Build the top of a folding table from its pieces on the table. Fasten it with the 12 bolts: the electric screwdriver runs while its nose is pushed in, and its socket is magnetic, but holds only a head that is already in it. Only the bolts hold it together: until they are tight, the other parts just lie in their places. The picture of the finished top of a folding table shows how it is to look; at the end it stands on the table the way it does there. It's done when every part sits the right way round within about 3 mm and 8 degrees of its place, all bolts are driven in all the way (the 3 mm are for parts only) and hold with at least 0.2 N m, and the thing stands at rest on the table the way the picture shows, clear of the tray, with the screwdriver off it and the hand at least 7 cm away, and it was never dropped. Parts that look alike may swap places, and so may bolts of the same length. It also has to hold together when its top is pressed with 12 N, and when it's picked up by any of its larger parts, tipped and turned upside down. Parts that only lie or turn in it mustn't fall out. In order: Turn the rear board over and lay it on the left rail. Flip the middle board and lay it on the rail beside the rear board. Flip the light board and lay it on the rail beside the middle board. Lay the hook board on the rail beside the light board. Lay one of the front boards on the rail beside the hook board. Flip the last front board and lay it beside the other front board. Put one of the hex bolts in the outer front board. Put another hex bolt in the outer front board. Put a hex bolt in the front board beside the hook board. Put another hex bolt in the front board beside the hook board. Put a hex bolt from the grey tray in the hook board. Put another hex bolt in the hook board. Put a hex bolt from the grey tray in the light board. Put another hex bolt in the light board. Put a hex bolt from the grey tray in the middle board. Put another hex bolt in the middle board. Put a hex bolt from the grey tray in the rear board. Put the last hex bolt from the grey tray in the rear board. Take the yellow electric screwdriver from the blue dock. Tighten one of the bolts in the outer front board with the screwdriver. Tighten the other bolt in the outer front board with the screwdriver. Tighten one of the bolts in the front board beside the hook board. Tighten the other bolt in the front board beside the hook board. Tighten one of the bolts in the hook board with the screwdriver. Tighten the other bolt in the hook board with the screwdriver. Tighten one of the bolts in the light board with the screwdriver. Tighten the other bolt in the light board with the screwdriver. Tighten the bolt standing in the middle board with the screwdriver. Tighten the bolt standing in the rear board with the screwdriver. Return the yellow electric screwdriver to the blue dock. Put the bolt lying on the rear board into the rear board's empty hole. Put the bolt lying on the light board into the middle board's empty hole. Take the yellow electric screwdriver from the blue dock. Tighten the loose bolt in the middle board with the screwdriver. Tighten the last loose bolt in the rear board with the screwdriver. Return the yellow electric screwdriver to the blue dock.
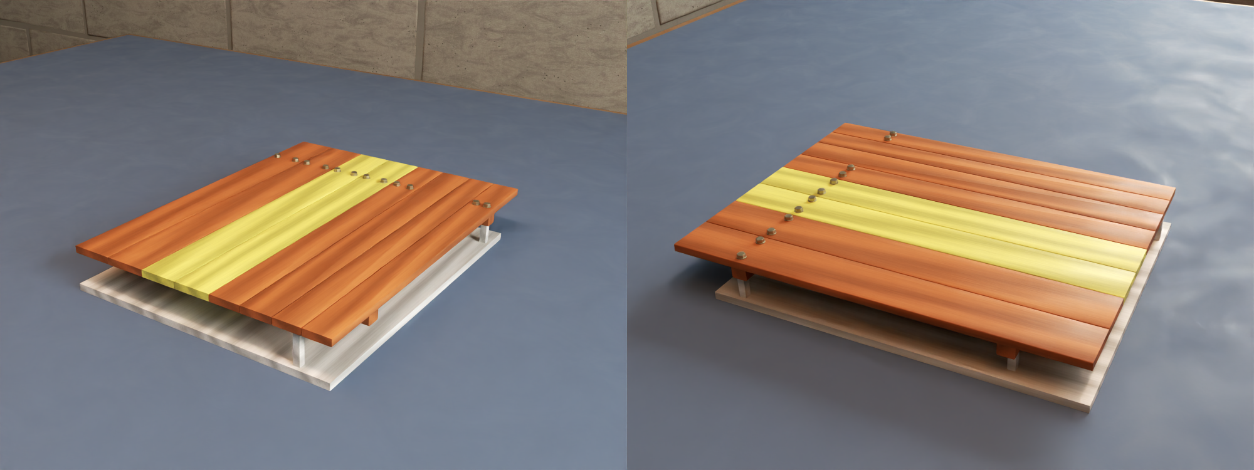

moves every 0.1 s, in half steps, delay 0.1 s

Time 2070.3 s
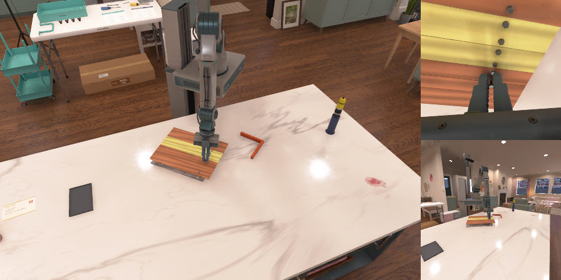C545 R490751468494594467599502486006e495612515

hold
R500496500
R500492500
R500492500
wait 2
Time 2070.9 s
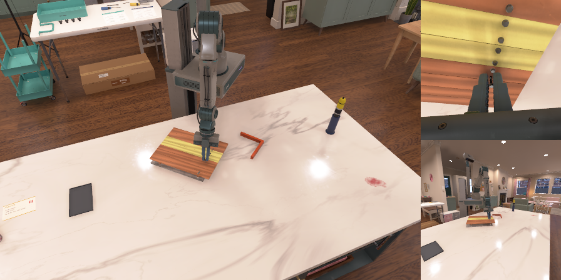C545 R490750468494594467599502486006e496611516

hold
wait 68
R501500498502502501500
hold
hold
